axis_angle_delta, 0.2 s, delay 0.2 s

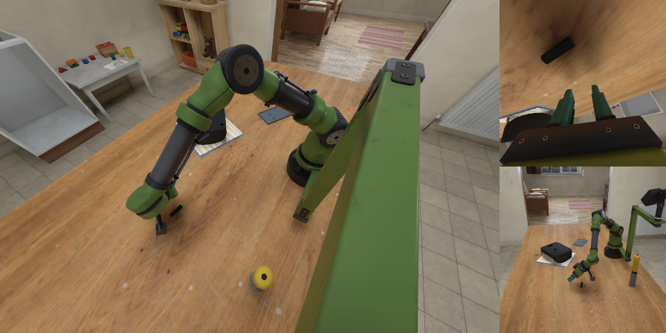R 392 355 49, 57 -27 -78, 52 85 8, 34. Camera 16 436 537, 29 -51 -81, -87 -49 0

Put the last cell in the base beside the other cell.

position: -2.2 0.9 -0.5; rotation: 0.21 0.86 0.47 16.1; gripper: 2.2
